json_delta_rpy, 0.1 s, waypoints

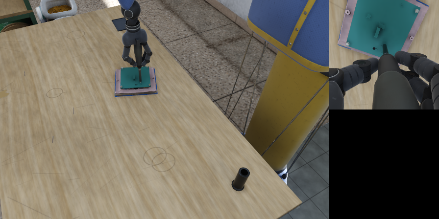R 532 -430 927, -4 1 -100, -99 10 4, 19, tips 0 -18 176, 15 25 177, -15 22 178. Base. Camera 912 481 1696, -33 -57 -75, -87 49 1

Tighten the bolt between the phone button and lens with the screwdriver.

{"arm": {"position": {"x": 0.4, "y": 0.2, "z": -0.7}, "rotation": {"roll": -0.4, "pitch": -0.2, "yaw": 0.2}, "grip": 0.03, "thumb": {"thumb_x": 0.0, "thumb_y": 20.6, "thumb_z": -9.6}, "index": {"index_x": 0.0, "index_y": -8.8, "index_z": -3.6}, "middle": {"middle_x": 0.0, "middle_y": -18.5, "middle_z": -6.3}}, "base": {"forward": 0.0, "left": -0.1, "turn_left": 0.0}}
